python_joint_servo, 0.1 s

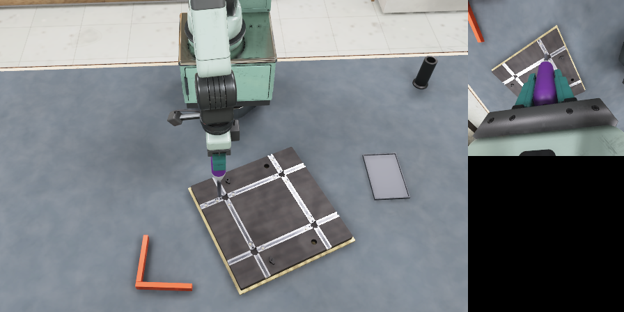R joints 8 26 9 124 -7 31 -86, 388 -34 211, 0 0 -100, -100 -4 0, 34. Camera 1001 -31 1071, -58 3 -81, 5 100 0
arm.servo_j([0.137, 0.448, 0.150, 2.163, -0.126, 0.539, -1.503])
arm.gripper.move(0.034)

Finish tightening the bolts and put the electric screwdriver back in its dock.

arm.servo_j([0.173, 0.445, 0.152, 2.145, -0.126, 0.556, -1.538])
arm.gripper.move(0.025)
